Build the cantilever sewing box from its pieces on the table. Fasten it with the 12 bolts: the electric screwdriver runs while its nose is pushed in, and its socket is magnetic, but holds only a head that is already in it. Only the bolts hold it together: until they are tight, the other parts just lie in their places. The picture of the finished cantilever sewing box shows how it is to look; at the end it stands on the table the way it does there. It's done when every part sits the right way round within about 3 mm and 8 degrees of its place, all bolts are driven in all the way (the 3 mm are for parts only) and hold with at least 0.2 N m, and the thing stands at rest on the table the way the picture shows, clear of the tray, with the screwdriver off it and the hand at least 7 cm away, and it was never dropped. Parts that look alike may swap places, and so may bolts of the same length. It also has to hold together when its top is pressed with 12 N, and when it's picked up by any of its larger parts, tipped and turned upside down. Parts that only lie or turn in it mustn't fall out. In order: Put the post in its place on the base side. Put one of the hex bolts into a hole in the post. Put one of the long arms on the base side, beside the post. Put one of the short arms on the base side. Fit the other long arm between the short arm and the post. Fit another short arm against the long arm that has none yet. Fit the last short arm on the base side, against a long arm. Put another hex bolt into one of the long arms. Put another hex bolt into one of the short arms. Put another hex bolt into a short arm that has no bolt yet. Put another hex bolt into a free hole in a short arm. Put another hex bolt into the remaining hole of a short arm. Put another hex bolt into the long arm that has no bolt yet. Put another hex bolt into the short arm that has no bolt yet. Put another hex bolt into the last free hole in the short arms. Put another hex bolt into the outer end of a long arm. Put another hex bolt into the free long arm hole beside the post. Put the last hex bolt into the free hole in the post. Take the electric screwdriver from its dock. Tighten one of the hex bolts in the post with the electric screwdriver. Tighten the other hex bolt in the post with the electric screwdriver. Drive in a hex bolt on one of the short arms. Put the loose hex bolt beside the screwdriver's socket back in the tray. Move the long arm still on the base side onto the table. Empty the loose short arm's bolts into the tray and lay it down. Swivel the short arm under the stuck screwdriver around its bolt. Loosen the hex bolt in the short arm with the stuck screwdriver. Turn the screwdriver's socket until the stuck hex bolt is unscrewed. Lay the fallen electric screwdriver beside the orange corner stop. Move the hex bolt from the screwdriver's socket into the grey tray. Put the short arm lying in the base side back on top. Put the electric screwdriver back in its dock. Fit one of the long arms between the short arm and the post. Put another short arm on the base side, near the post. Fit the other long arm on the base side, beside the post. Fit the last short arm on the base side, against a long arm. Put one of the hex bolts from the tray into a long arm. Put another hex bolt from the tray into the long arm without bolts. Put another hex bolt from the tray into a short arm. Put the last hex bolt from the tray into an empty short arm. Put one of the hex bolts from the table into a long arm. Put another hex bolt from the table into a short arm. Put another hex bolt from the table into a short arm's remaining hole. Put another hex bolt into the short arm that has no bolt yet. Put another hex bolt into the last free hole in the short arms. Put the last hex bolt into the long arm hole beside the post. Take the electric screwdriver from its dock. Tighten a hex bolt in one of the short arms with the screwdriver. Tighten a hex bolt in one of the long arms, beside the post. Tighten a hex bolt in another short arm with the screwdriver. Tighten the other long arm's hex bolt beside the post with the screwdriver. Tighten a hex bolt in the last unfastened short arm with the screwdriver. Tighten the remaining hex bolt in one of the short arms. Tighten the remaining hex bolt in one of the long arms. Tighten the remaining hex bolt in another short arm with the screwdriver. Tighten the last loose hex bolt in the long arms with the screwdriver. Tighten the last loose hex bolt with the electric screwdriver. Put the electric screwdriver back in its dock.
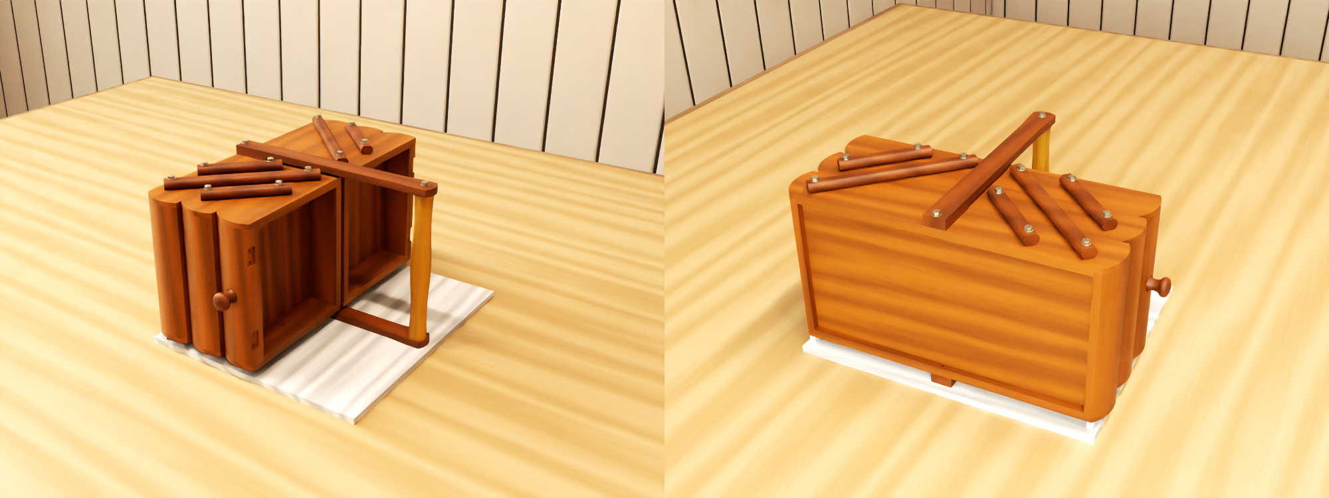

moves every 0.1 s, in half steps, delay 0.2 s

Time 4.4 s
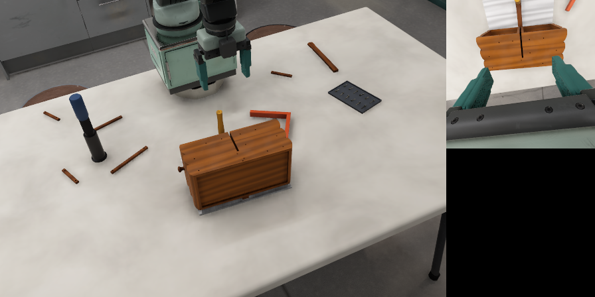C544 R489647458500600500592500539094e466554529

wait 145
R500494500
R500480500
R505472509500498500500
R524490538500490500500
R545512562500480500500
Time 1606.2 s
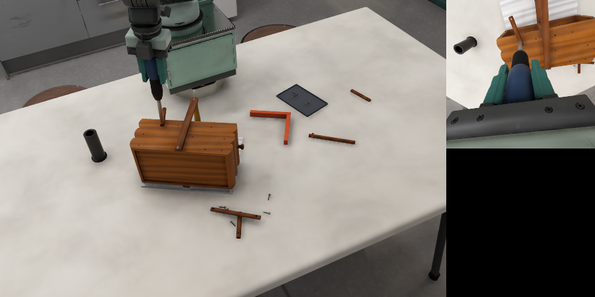C544 R445654473493600501598507482034e454549539

R500516503
hold
hold
hold
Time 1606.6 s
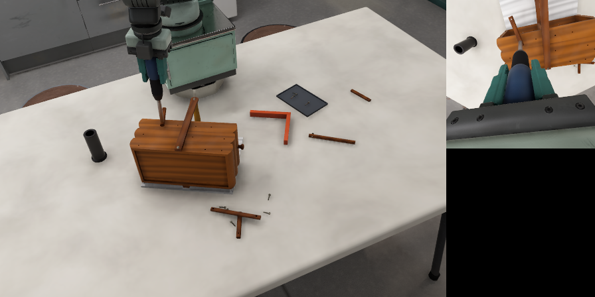C544 R445654473493600501598507482034e454548539

hold
hold
hold
hold
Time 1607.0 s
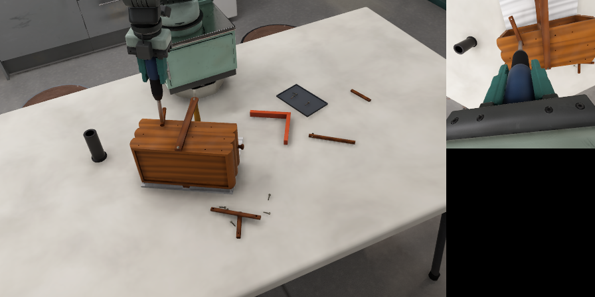C544 R445654473493600501598507482034e454548539

hold
hold
hold
hold
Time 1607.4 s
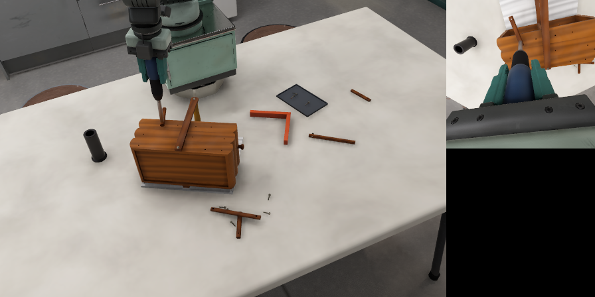C544 R445654473493600501598507482034e454548539

hold
hold
R498516504493500504500
hold
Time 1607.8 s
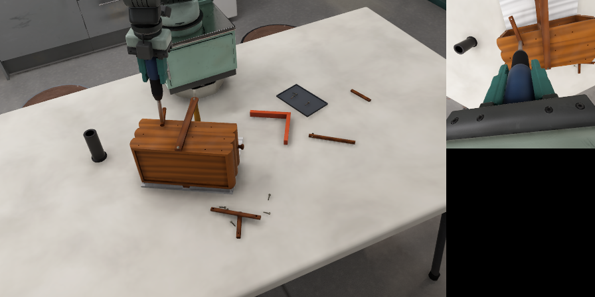C544 R445654473493600501598507482034e454548539

R500516503
hold
hold
hold
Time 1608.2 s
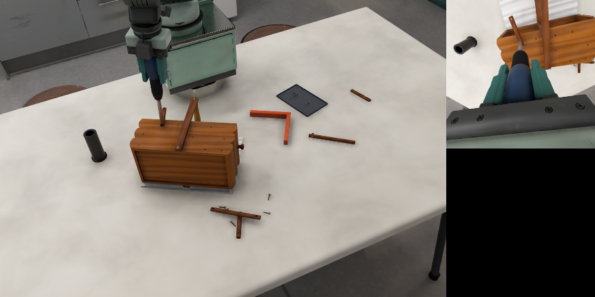C544 R445654473493600500598507482034e454548540

hold
hold
hold
hold
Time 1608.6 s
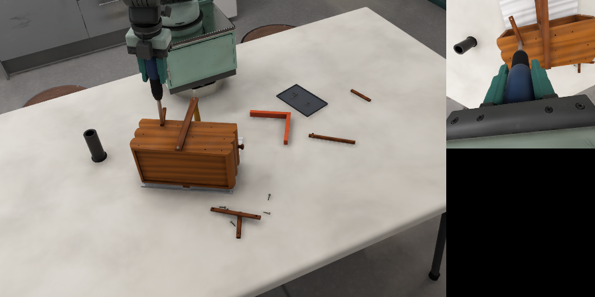C544 R445654473493600500598507482034e454548540

hold
hold
hold
hold
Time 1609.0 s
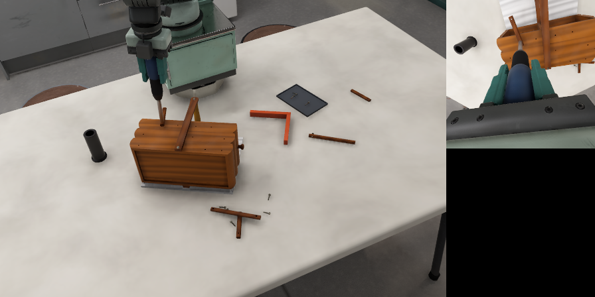C544 R445654473493600500598507482034e454548540

hold
hold
hold
hold
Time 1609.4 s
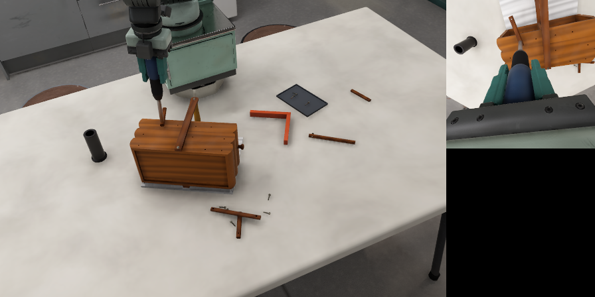C544 R445654473493600500598507482034e454548540

hold
hold
hold
hold
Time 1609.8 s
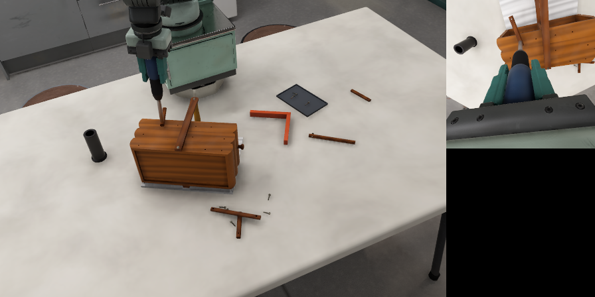C544 R445654473493600500598507482034e454548540

hold
hold
hold
hold
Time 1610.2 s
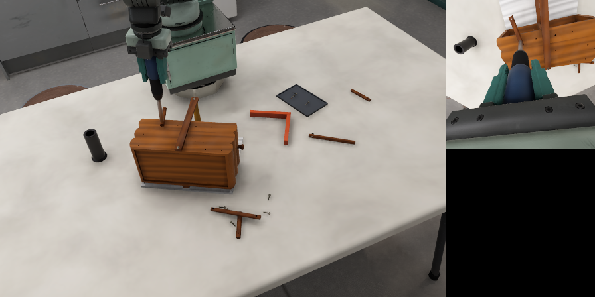C544 R445654473493600500598507482034e454548540

hold
hold
hold
R500518503
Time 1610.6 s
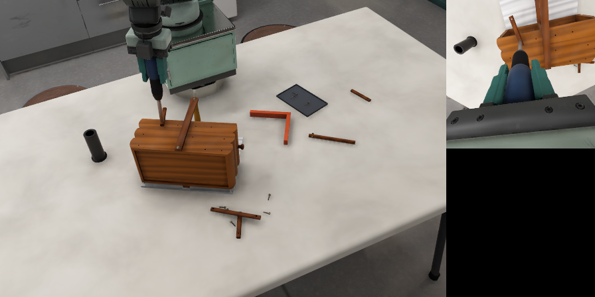C544 R445654473493600500598507482034e454548540

hold
hold
hold
hold
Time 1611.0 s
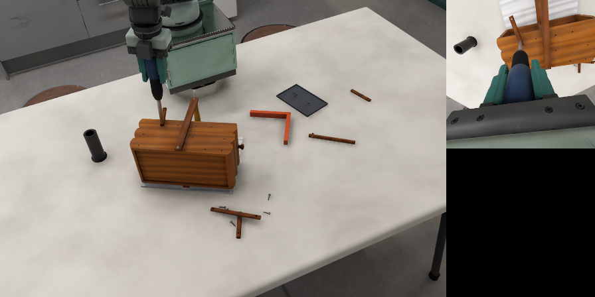C544 R445654473493600500598507482034e454548540

R501518504
hold
R500518503494498503500
hold
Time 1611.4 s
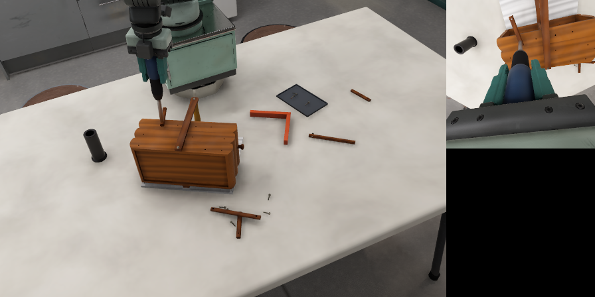C544 R445654473493600500598507482034e454548540

hold
hold
hold
hold
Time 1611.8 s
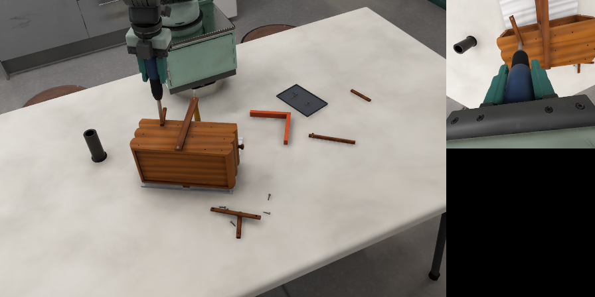C544 R445654473493600500598507483034e454548540

hold
hold
hold
hold
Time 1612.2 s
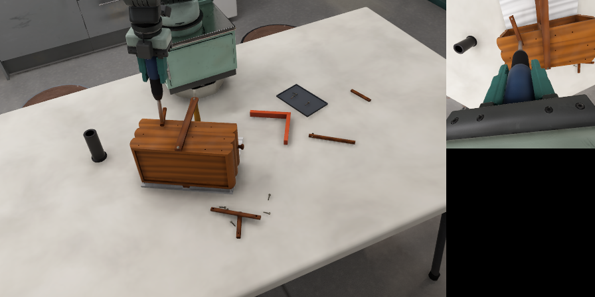C544 R445654473493600500598507483034e454548540

hold
hold
hold
hold
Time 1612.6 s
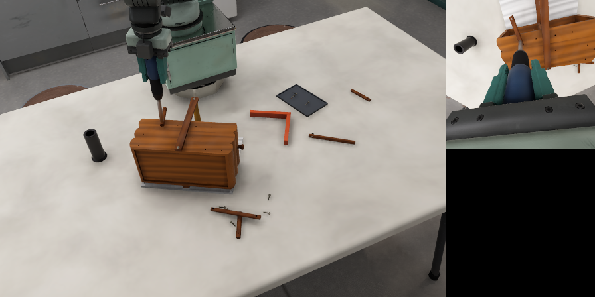C544 R445654473493600500598507483034e454548540

hold
R501518504
hold
hold
R500518503494500503500
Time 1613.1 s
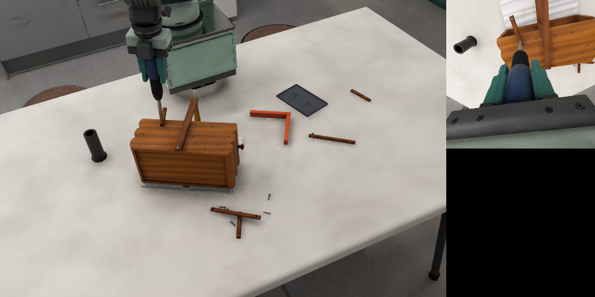C544 R445654473493600500598507483034e454548540

hold
hold
hold
hold
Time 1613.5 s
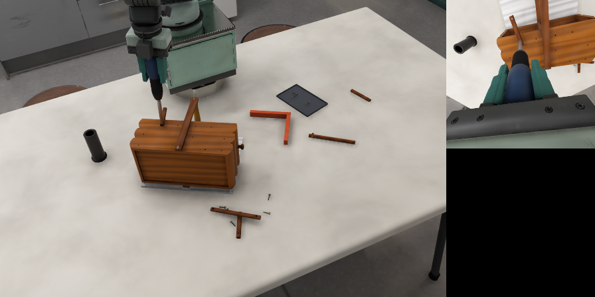C544 R445654473493600500598507482034e454548540

hold
hold
hold
hold
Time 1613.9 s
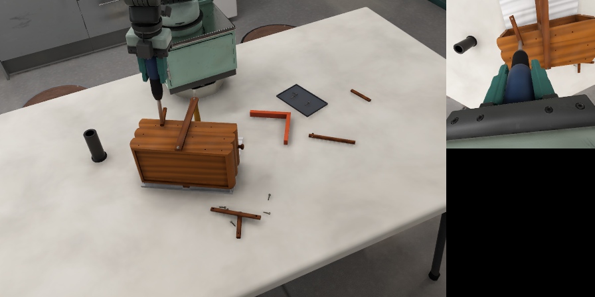C544 R445654473493600500598507482034e454548540

hold
hold
hold
hold
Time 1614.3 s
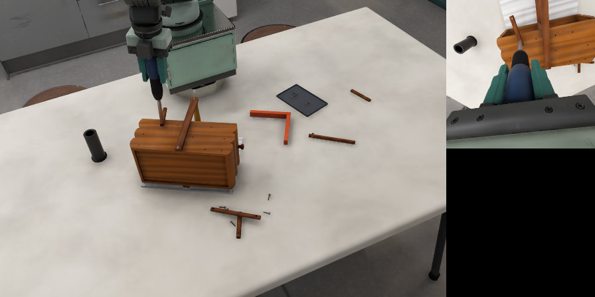C544 R445654473493600500598507482034e454548540

hold
R501518504493500501500
hold
hold
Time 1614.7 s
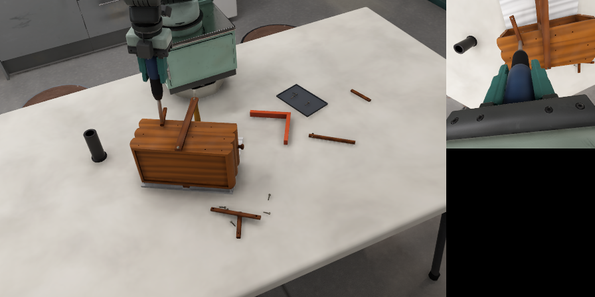C544 R445654473493600500598507482034e454548540

hold
R500518503
hold
hold
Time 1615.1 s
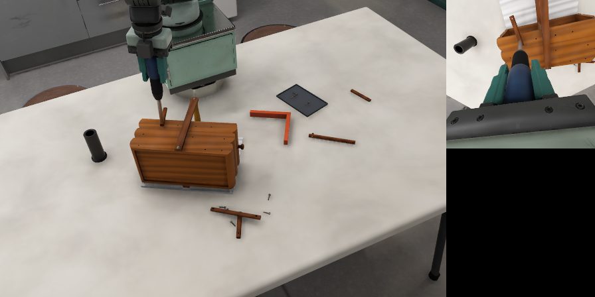C544 R445654473493600499598507482034e454548540

hold
hold
hold
hold
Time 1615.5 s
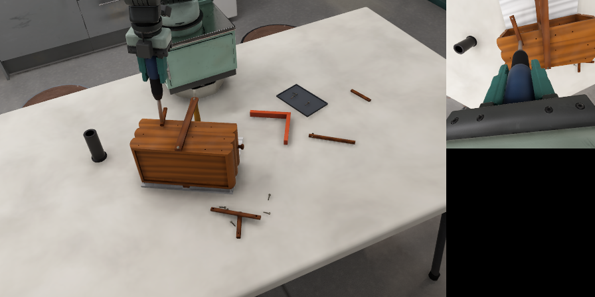C544 R445654473493600499598507482034e454548540

hold
hold
hold
hold
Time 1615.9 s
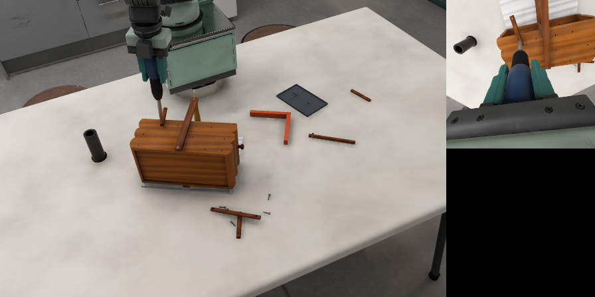C544 R445654473493600499598506482034e454548540

hold
hold
hold
hold
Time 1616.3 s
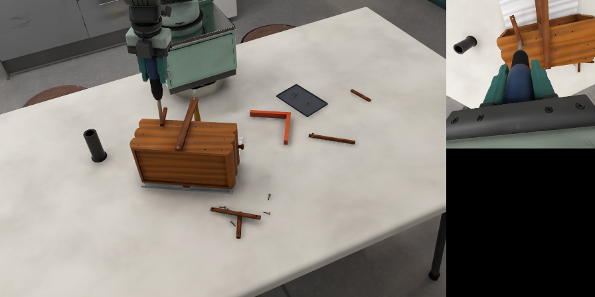C544 R445654473493600499598506482034e454548540

hold
hold
hold
hold
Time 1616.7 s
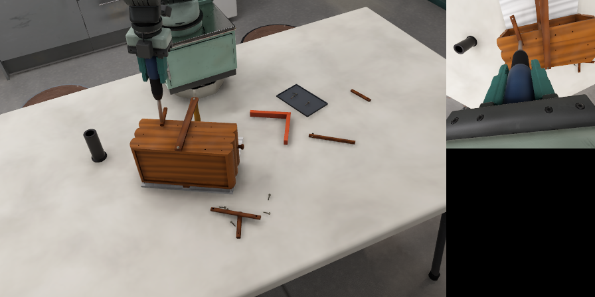C544 R445654473493600499598507482034e454548540

hold
hold
hold
hold
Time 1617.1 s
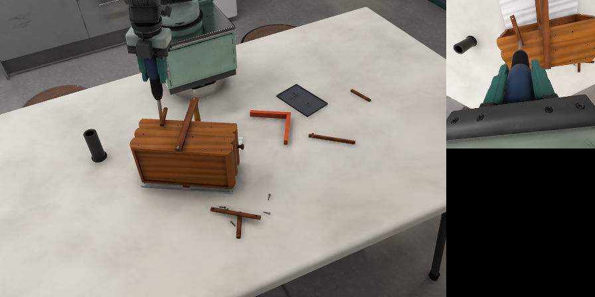C544 R445654473493600499598507482034e454548540

hold
hold
hold
hold
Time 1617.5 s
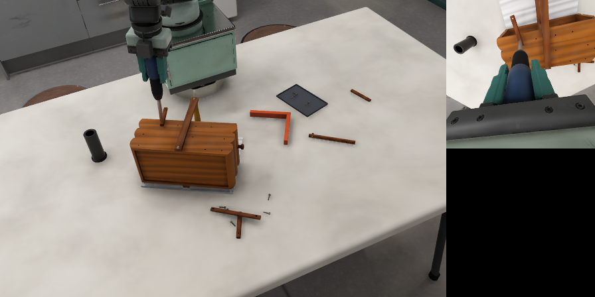C544 R445654473493600499598507482034e454548540

hold
hold
hold
hold
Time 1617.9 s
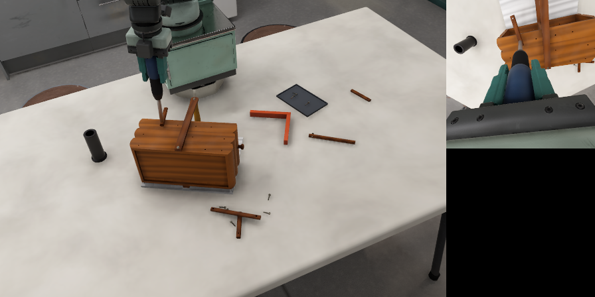C544 R445654473493600499598507482034e454548540

hold
hold
hold
hold
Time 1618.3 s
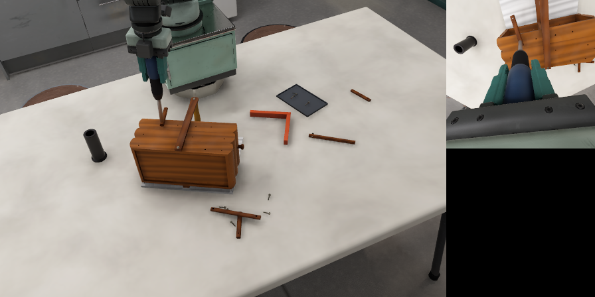C544 R445654473493600499598507482034e454548540

hold
hold
R500518503493500501500
hold
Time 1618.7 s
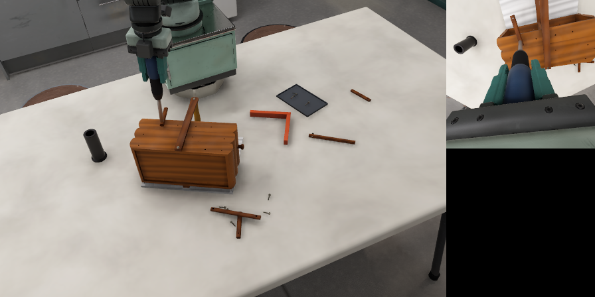C544 R445654473493600499598507482034e454548540

hold
hold
hold
hold
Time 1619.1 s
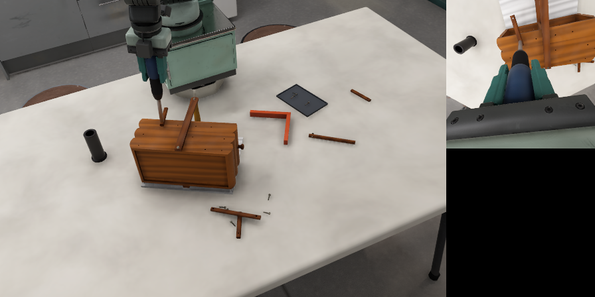C544 R445654474493600499598506482034e454548541

hold
hold
hold
hold
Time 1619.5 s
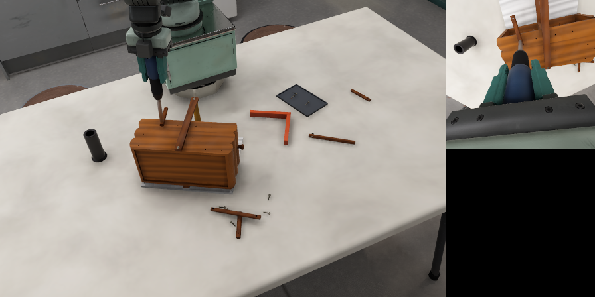C544 R445654474493600499598506482034e454548541

hold
hold
hold
hold
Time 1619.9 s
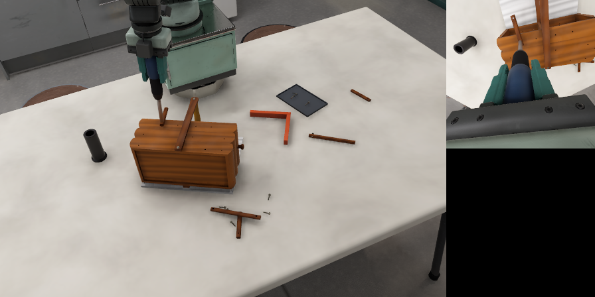C544 R445654474493600499598506482034e454548541

hold
hold
hold
hold
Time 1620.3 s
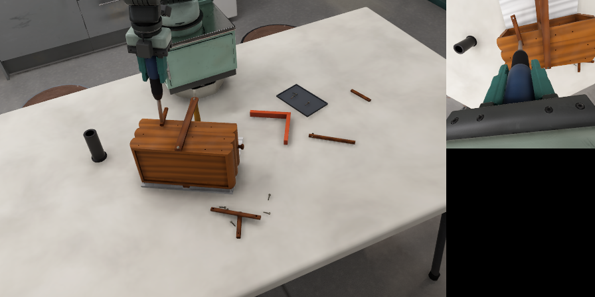C544 R445654474493600499598506482034e454548541

hold
hold
R500518503493498501500
hold
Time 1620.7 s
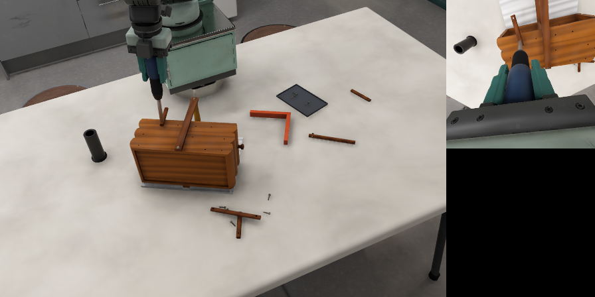C544 R445654474493600499598507482034e454548541

hold
hold
hold
hold
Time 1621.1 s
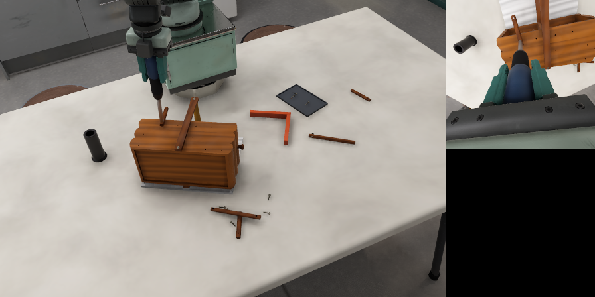C544 R445654474493600499598506482034e454548541

hold
hold
hold
hold
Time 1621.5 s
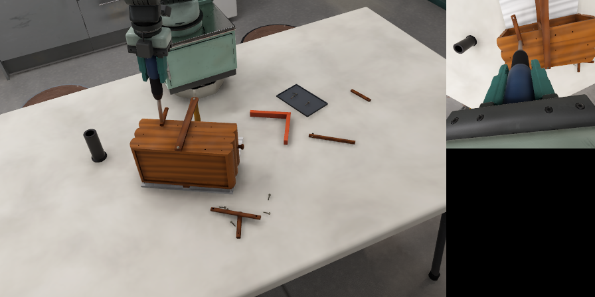C544 R445654474493600499598506482034e454548541

hold
hold
hold
hold
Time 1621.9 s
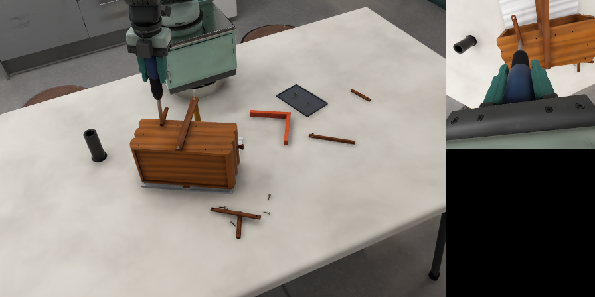C544 R445654474493600499598506482034e454548541

hold
hold
hold
hold
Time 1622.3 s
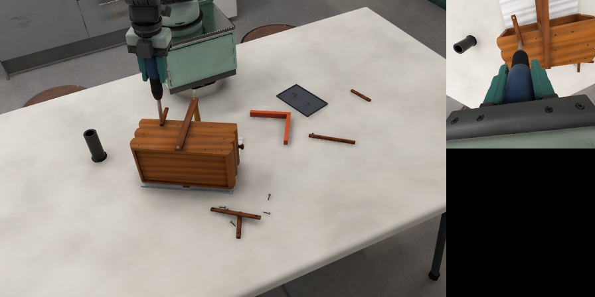C544 R445654474493600499598506482034e454548541

hold
hold
hold
hold
